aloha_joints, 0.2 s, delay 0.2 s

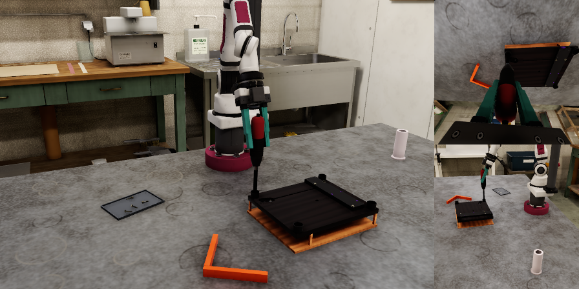R joints 16 3 127 1 33 -28, 360 -85 204, 38 -3 -93, 7 100 0, 34. Camera 1182 -538 537, -87 36 -34, 38 92 0
[0.283, 0.059, 2.218, 0.017, 0.571, -0.486, 0.42]

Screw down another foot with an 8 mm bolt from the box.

[0.285, 0.065, 2.223, 0.030, 0.559, -0.493, 0.00]
